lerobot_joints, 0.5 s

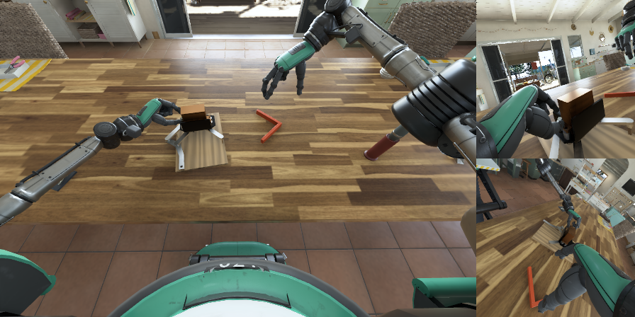R joints 89 24 -66 42 109 -96 -78, 596 -154 189, -11 1 -99, -18 98 3, 96, tips 15 -10 124, 23 103 125, 7 104 125, -10 40 66, -21 39 60. L joints 25 57 -32 96 123 -14 -41, 586 211 101, 39 -60 -70, -81 14 -57, 8, tips 15 -30 125, 16 -63 126, 6 -44 74, -10 -41 66, -22 -40 59. Torso joints 229. Base. Head -1 49. Camera 137 -1 506, 54 -1 -84, -1 -100 0
{"right_j1.pos": 88.6, "right_j2.pos": 24.2, "right_j3.pos": -66.3, "right_j4.pos": 42.1, "right_j5.pos": 109.2, "right_j6.pos": -96.4, "right_j7.pos": -78.5, "right_grip.pos": 100, "right_thumb_x.pos": 15.4, "right_thumb_y.pos": -10.3, "right_thumb_z.pos": 123.5, "right_index_x.pos": 23.1, "right_index_y.pos": 102.8, "right_index_z.pos": 125.3, "right_middle_x.pos": 6.6, "right_middle_y.pos": 104.4, "right_middle_z.pos": 125.4, "right_ring_x.pos": -9.8, "right_ring_y.pos": 40.1, "right_ring_z.pos": 65.6, "right_little_x.pos": -21.0, "right_little_y.pos": 39.1, "right_little_z.pos": 59.5, "left_j1.pos": 24.6, "left_j2.pos": 56.7, "left_j3.pos": -31.8, "left_j4.pos": 96.3, "left_j5.pos": 122.5, "left_j6.pos": -13.5, "left_j7.pos": -40.9, "left_grip.pos": 9, "left_thumb_x.pos": 15.0, "left_thumb_y.pos": -30.3, "left_thumb_z.pos": 124.6, "left_index_x.pos": 15.7, "left_index_y.pos": -63.1, "left_index_z.pos": 125.7, "left_middle_x.pos": 5.8, "left_middle_y.pos": -43.8, "left_middle_z.pos": 74.5, "left_ring_x.pos": -10.0, "left_ring_y.pos": -40.5, "left_ring_z.pos": 65.6, "left_little_x.pos": -21.5, "left_little_y.pos": -39.6, "left_little_z.pos": 59.1, "t1.pos": 229.4, "forward.pos": 0.0, "left.pos": 0.0, "turn_left.pos": 0.0, "pan.pos": -0.7, "tilt.pos": 48.9}

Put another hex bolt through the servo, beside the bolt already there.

{"right_j1.pos": 88.5, "right_j2.pos": 24.1, "right_j3.pos": -66.3, "right_j4.pos": 41.9, "right_j5.pos": 109.2, "right_j6.pos": -96.3, "right_j7.pos": -78.7, "right_grip.pos": 100, "right_thumb_x.pos": 15.4, "right_thumb_y.pos": -10.8, "right_thumb_z.pos": 122.9, "right_index_x.pos": 23.3, "right_index_y.pos": 105.4, "right_index_z.pos": 124.9, "right_middle_x.pos": 6.4, "right_middle_y.pos": 104.8, "right_middle_z.pos": 125.4, "right_ring_x.pos": -9.8, "right_ring_y.pos": 40.3, "right_ring_z.pos": 65.0, "right_little_x.pos": -21.0, "right_little_y.pos": 39.3, "right_little_z.pos": 59.5, "left_j1.pos": 22.3, "left_j2.pos": 61.5, "left_j3.pos": -27.4, "left_j4.pos": 97.9, "left_j5.pos": 127.8, "left_j6.pos": -16.2, "left_j7.pos": -42.3, "left_grip.pos": 9, "left_thumb_x.pos": 15.1, "left_thumb_y.pos": -30.1, "left_thumb_z.pos": 124.7, "left_index_x.pos": 15.6, "left_index_y.pos": -62.9, "left_index_z.pos": 125.6, "left_middle_x.pos": 5.7, "left_middle_y.pos": -43.9, "left_middle_z.pos": 74.7, "left_ring_x.pos": -10.0, "left_ring_y.pos": -40.6, "left_ring_z.pos": 65.7, "left_little_x.pos": -21.4, "left_little_y.pos": -39.6, "left_little_z.pos": 59.2, "t1.pos": 230.7, "forward.pos": 0.0, "left.pos": 0.0, "turn_left.pos": 0.0, "pan.pos": -0.7, "tilt.pos": 48.9}
